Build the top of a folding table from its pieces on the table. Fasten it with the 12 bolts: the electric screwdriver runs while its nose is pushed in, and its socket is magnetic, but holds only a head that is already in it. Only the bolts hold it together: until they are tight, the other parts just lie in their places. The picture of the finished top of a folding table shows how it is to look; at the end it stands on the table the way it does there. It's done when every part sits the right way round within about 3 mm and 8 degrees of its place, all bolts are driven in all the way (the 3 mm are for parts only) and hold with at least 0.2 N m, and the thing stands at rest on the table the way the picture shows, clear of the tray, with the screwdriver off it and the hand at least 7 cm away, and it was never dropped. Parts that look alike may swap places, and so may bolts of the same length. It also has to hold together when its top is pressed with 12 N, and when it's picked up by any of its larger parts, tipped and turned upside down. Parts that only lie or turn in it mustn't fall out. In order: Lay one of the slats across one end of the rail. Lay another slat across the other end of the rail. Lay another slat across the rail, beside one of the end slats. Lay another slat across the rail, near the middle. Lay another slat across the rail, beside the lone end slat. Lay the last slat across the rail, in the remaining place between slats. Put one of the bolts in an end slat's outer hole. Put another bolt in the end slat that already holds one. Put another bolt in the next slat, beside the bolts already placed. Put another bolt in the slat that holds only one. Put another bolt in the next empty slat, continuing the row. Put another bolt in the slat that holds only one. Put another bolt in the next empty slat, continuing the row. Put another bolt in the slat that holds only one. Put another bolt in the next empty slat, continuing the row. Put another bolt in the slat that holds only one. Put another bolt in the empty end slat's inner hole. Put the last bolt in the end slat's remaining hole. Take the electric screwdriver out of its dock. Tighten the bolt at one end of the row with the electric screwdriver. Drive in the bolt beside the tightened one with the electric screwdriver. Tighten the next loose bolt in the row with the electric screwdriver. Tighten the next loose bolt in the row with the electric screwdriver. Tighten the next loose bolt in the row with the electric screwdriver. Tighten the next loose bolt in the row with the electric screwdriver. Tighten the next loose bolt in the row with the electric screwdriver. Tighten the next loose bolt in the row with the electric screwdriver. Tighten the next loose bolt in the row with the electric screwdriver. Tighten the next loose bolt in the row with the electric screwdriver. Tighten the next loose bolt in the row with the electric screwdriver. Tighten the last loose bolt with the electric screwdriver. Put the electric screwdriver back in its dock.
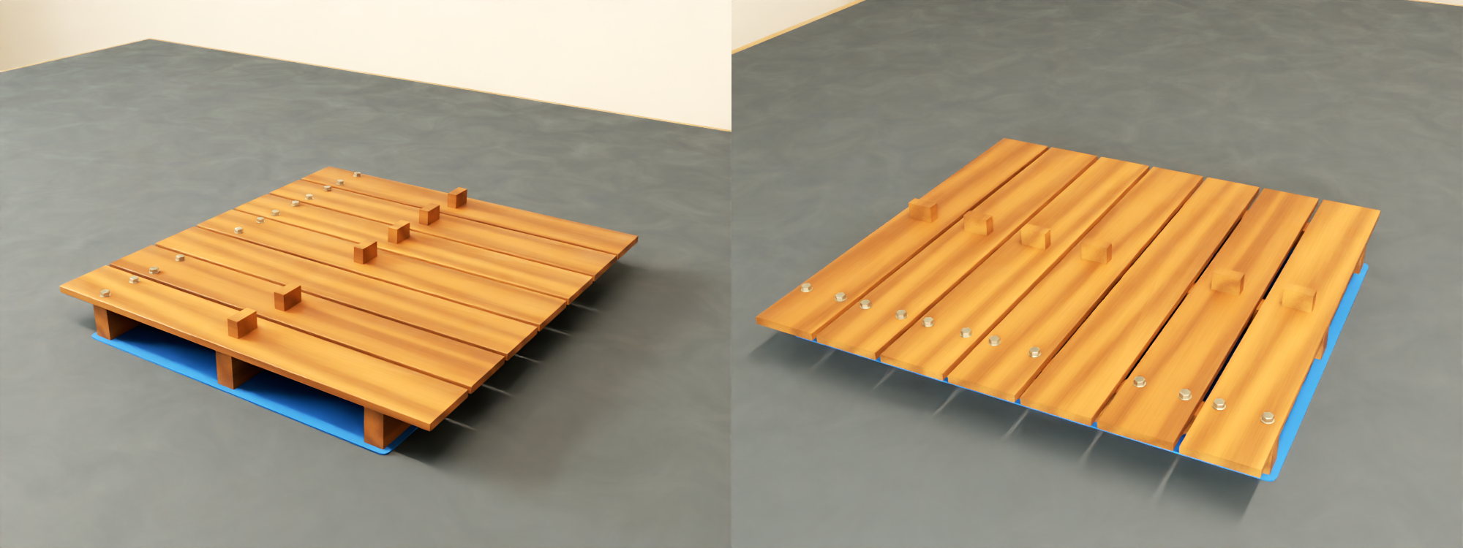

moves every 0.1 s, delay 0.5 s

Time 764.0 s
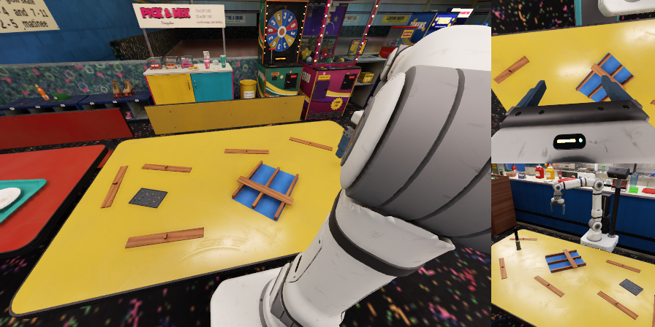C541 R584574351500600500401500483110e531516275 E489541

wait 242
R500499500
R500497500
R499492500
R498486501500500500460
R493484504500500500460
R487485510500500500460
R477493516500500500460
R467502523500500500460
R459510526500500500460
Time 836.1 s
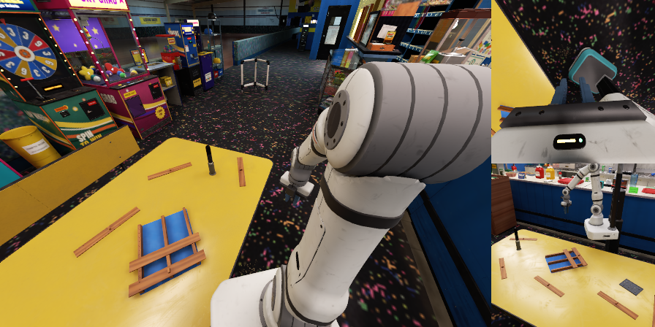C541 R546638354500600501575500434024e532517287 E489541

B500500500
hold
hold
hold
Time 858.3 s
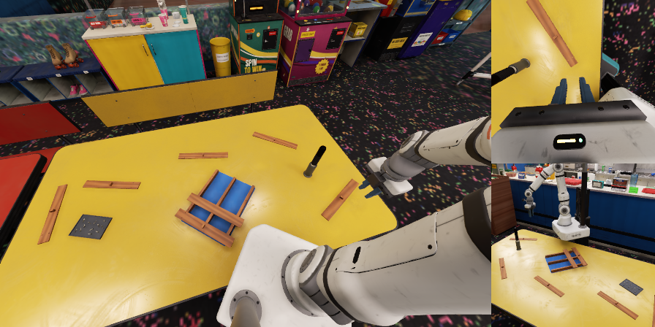C554 R605631316500600500515500401024e559513265 E522555

R514538517500525499500
R514538517500526499500
R514539517501526499500
R513539515501523500500
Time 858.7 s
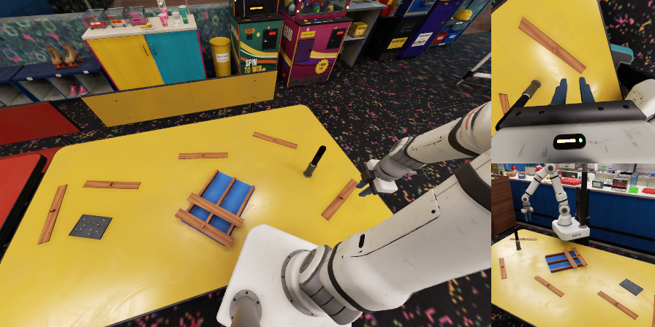C555 R610645322500600500479500402024e571519279 E522555

R511538512500520500500
R508532509500515500500
R505525507501509499500
R503516503501504499500
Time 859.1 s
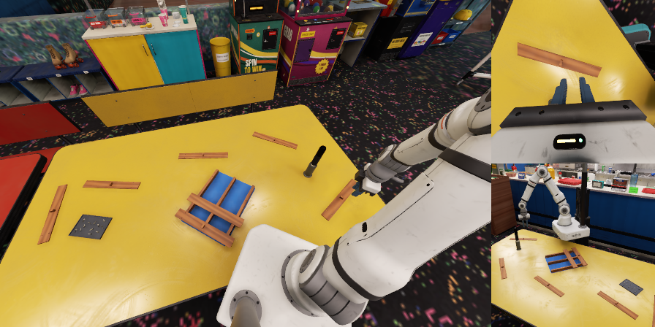C555 R616661329500600499445499417024e583528293 E522555

R502508502
hold
R500500500500500500500
hold
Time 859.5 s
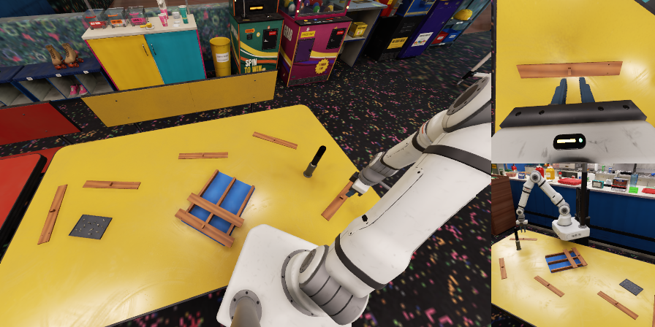C555 R620675334500600499425499434024e591537302 E522555

hold
hold
hold
hold
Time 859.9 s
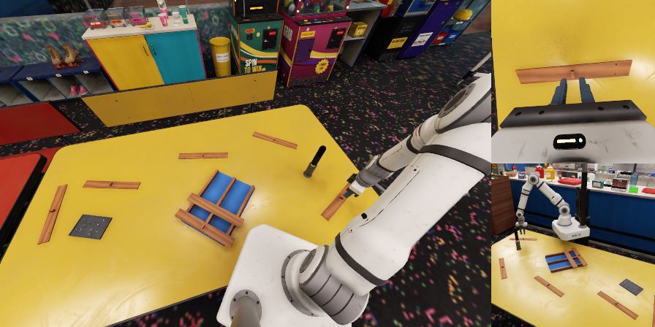C555 R621679335500600500424500435024e593539303 E522555

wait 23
R500501500
R499504500
R499510501
R499518501
R499523501
R500522501
R500518501
R500513500
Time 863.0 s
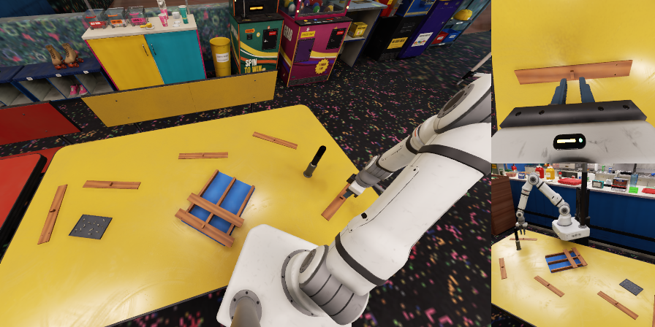C554 R620680335500600500424500435024e593540305 E522555

R500508500
R500504500
R500502500
hold
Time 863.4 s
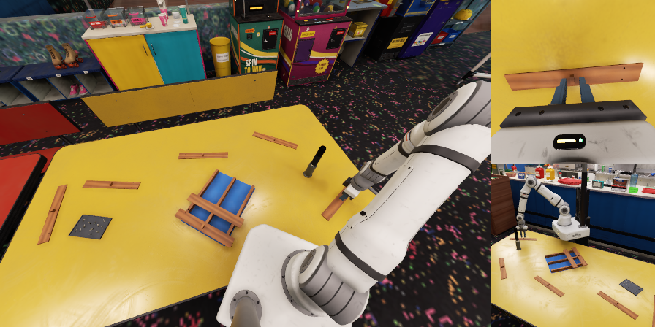C555 R620689335500600500424500435024e597547309 E522555

hold
R500500500500500500476
hold
hold
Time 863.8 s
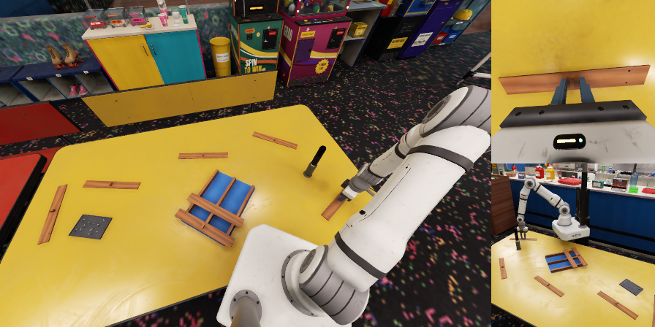C555 R620692335500600500424500435024e598548310 E522555

hold
hold
hold
hold
hold
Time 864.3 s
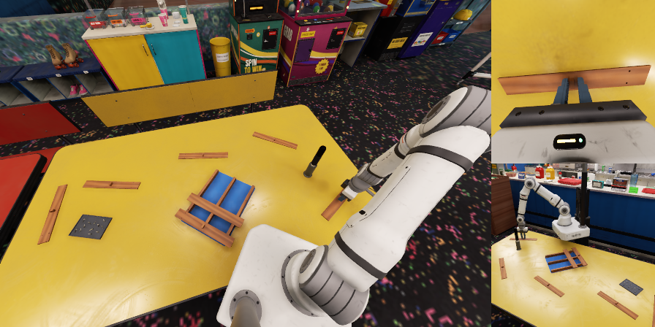C555 R620692335500600500424500435008e598549310 E522555

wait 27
R500499500
R501498500
R501495500
R500488500
R499482500
R497476500
R494474501500501500500
R486475502500503500500
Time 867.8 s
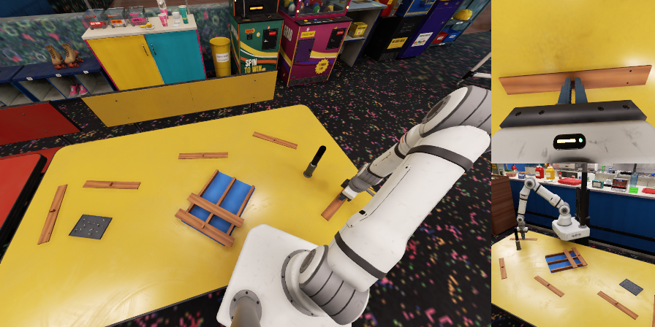C555 R620692335500600500424500435007e598548310 E522555

R475478504500506500500
R462481507499509500500
R453484508499512500500
R449487509500513500500
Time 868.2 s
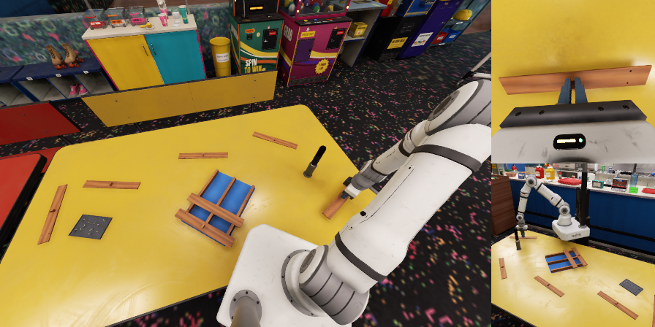C555 R620684335500600500424500435007e593541306 E522555

R448489509501513501500
R446491510500513501500
R446492511500513501500
R445493511500513501500
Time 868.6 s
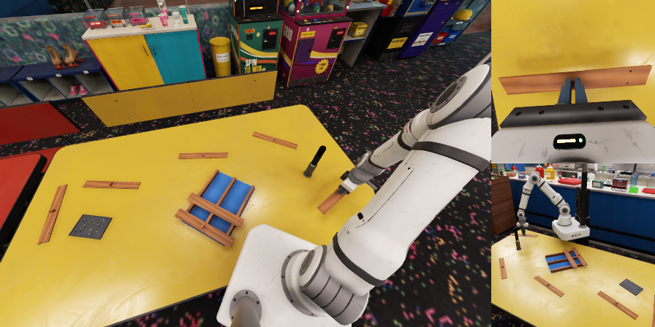C554 R608675338501600499418500443007e582534305 E522555

R446495510500514501500
R447497509500514500500
R447498509500514500500
R445498508500514501500
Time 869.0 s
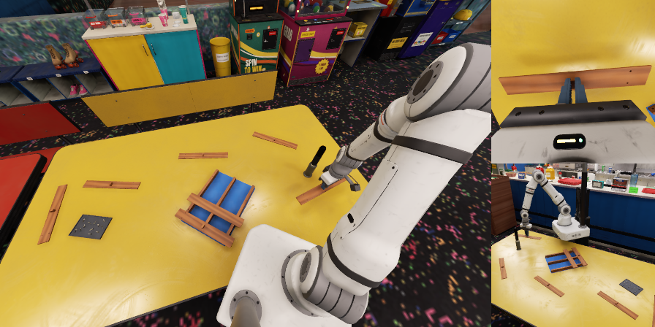C555 R586671342501600499408500460007e568530305 E522555

R444499508500513501500
R445500508500513501500
R447502508500513501500
R447502508501514501500
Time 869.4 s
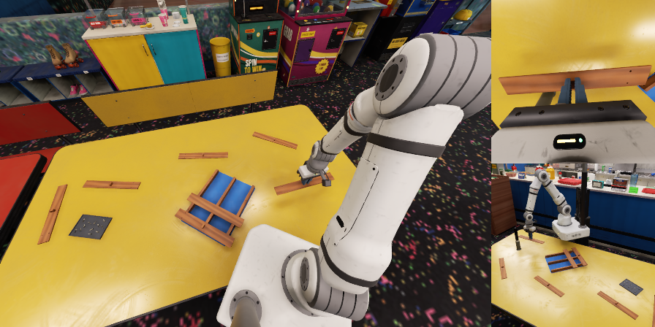C555 R564669345501600499402501479007e555528306 E522555

R447502510501514500500
R446503511500514500500
R445505512500513501500
R444505511500513501500
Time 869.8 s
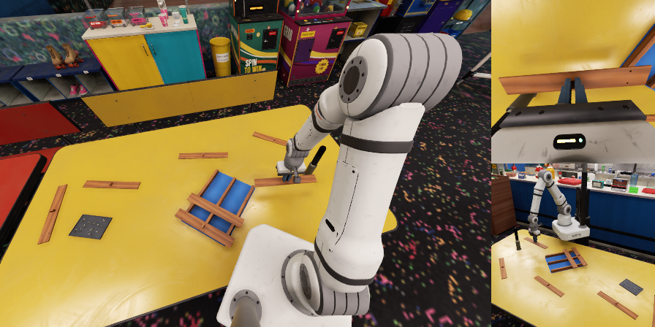C555 R541668349501600499400501498007e542529308 E522555

R445506510500513501500
R446507510500513501500
R449509510500513501500
R455513509500512500500
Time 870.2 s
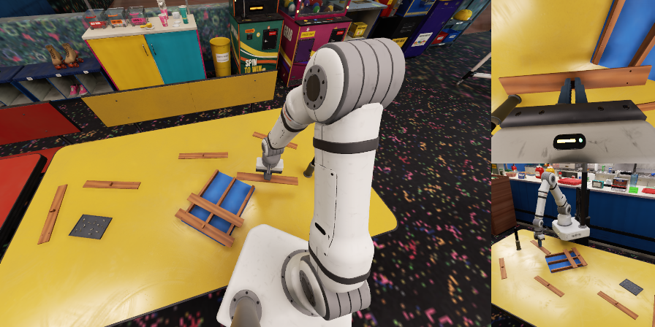C555 R519669353501600499402501518007e529532310 E522555

R463516507500509500500
R476518504500506501500
R488516502501503501500
R496513501
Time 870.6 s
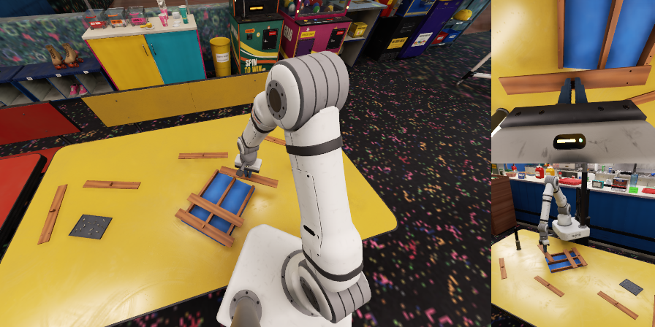C555 R496672357500600499407501536007e517538312 E522555

R499509500
R500505500
R500502500
R500501500
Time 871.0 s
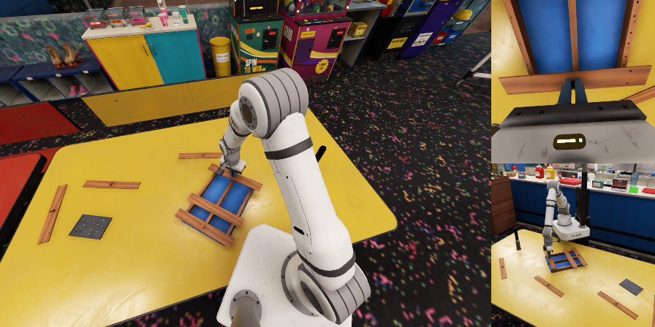C555 R483679359500600499412501547007e509545316 E522555

hold
hold
hold
hold
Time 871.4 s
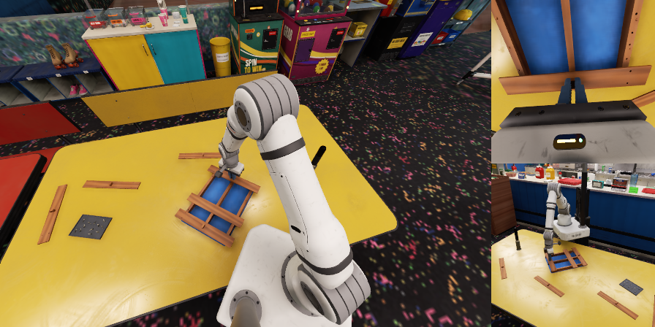C555 R482682359500600500412500547007e508547317 E522555

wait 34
R500500500
R500502500
R500504500
R500505500
R500504500
R500503500
R500503500
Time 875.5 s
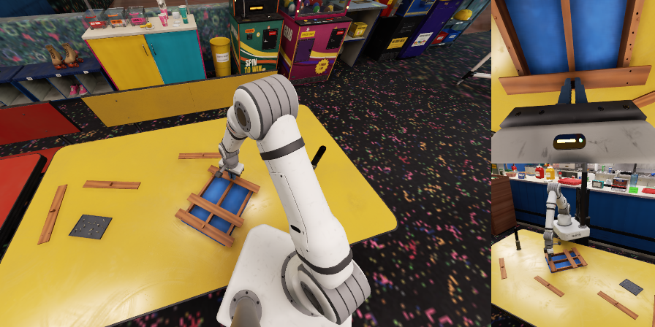C555 R482682359500600500412500547007e508547317 E522555

R500503500
R500503500
R500502501
hold
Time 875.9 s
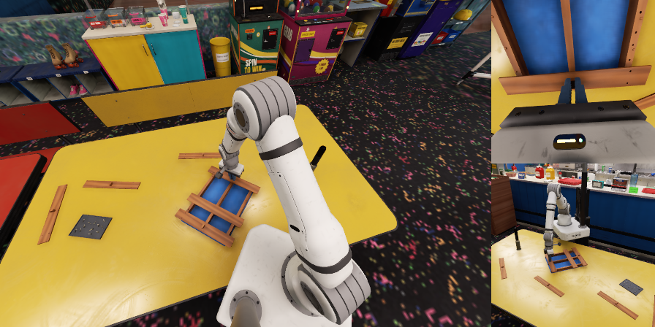C555 R482684359500600500412500547007e507548318 E522555

hold
R499501500500500499500
hold
R500501499
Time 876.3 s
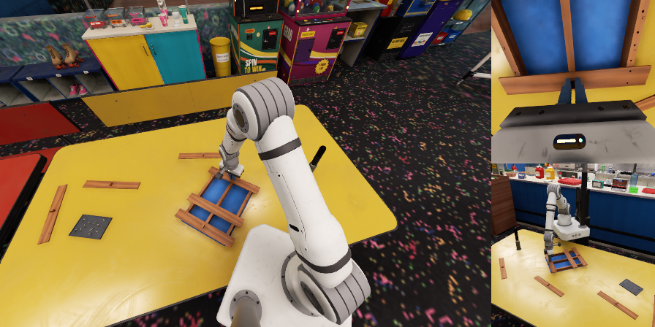C554 R482685359500600500412500547007e507549319 E522555

hold
hold
R501501500
hold
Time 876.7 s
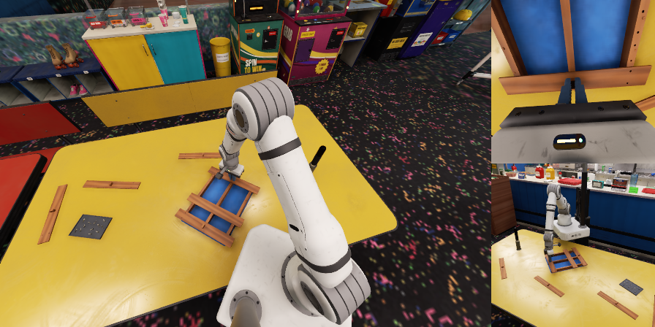C554 R482685359500600499412501547007e507549319 E522555

hold
R501501501
R500502500
hold
R500503500
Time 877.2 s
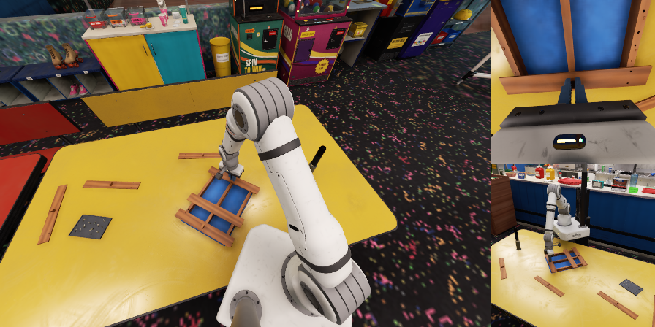C554 R482685359500600499412501547007e507549319 E522555

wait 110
R500503500500500500517
hold
hold
hold
hold
hold
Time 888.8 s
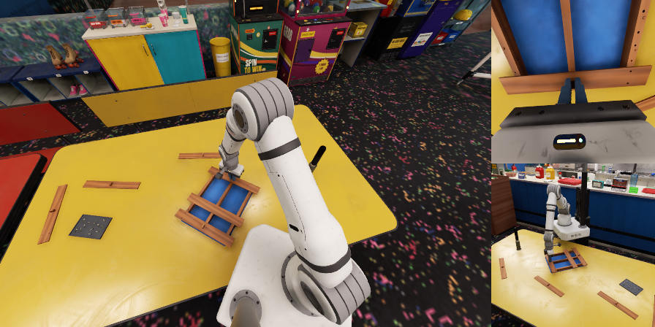C554 R482685359500600500412500547007e507549319 E522555

hold
R500500500
R500498500
R500492500
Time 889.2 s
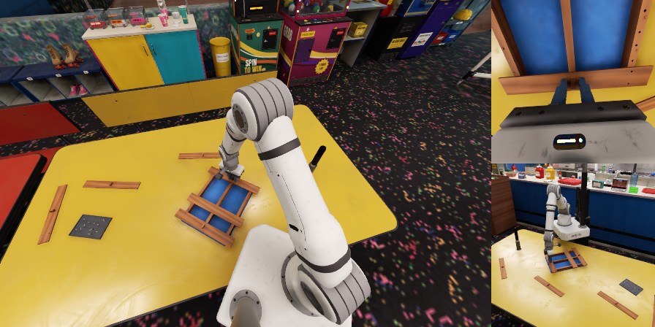C554 R482686359500600500412500547023e507549319 E522555

R500484500
R505479505
R512478513
R521479525
R528481534499499500500
R533485540
R535488541500499500500
